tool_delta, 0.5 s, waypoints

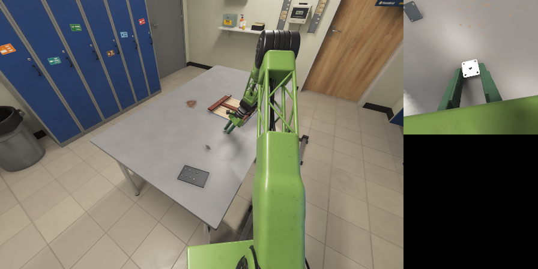R 169 740 852, -53 84 -16, -29 0 96, 33. Base. Head -5 42. Camera 748, 0 67 74, 100 0 0

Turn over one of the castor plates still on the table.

R493499501500458500498 B500500500 E501500
